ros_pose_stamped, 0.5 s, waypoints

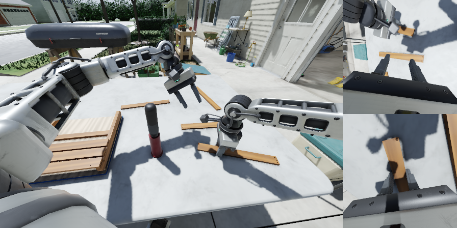R 442 -31 13, 0 0 -100, 98 20 0, 32. L 506 117 160, -1 -57 -82, -21 80 -56, 52. Base. Head 24 40. Camera 118 35 424, 70 31 -64, 41 -91 0
right_pose: {position: {x: 0.4420, y: -0.0314, z: 0.0135}, orientation: {x: -0.633, y: -0.774, z: 0.000, w: 0.002}}
right_gripper: {position: 0.0322}
left_pose: {position: {x: 0.5060, y: 0.1174, z: 0.1598}, orientation: {x: 0.097, y: -0.949, z: 0.298, w: 0.037}}
left_gripper: {position: 0.0522}
base: {forward: 0.0000, left: 0.0000, turn_left: 0.000}
head: {pan: 0.419, tilt: 0.699}

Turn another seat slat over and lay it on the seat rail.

right_pose: {position: {x: 0.4415, y: -0.0306, z: 0.0325}, orientation: {x: -0.633, y: -0.774, z: 0.000, w: 0.002}}
right_gripper: {position: 0.0223}
left_pose: {position: {x: 0.4841, y: 0.1097, z: 0.1833}, orientation: {x: 0.140, y: -0.876, z: 0.454, w: 0.078}}
base: {forward: -0.0001, left: 0.0000, turn_left: 0.000}
head: {pan: 0.415, tilt: 0.699}
